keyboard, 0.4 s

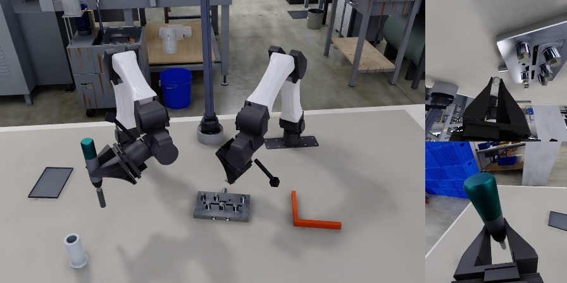R -310 613 746, -79 38 -48, -52 0 86, 30. L 52 792 905, -45 84 30, -61 -5 -79, 15. Camera 847, -1 58 81, 100 1 0

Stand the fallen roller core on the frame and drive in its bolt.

R> x10 L> a4 r3 s5 k9 e7 l11 x4
